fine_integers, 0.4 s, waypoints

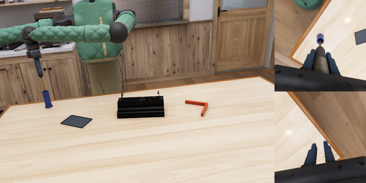R 677 -629 180, 0 0 -100, -42 -91 0, 20. L 516 -349 255, -1 1 -100, 91 42 0, 31. Base. Camera 1909 113 635, -92 8 -39, 12 99 -8
67704,-62866,18040,-30644,6796,39,2000,51614,-34858,25508,-16840,-26405,-61,3080,0,0,0

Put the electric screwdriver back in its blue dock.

67693,-62875,18040,-30642,6814,21,2000,51602,-34704,19392,-16846,-26409,-65,2090,5,-1,1
